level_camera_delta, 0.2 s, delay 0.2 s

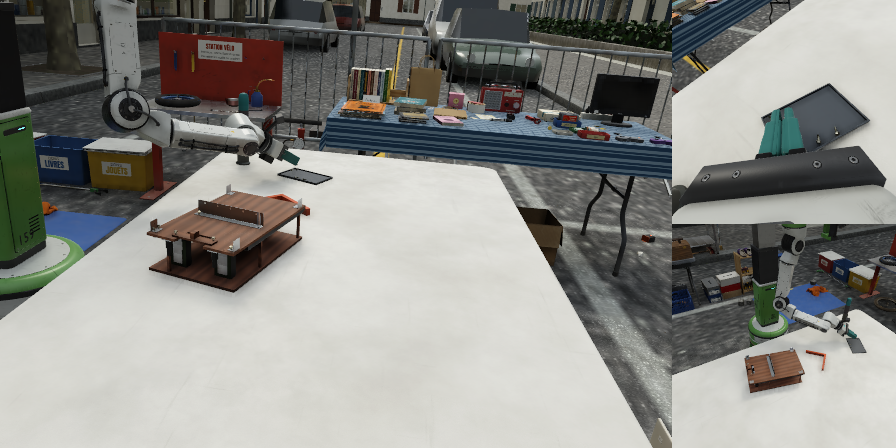R -104 455 1705, 67 50 55, 62 4 -78, 5. Base. Camera 1266, 2 36 93, 100 -7 0

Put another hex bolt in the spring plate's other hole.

R512493419502520525495 B500500500
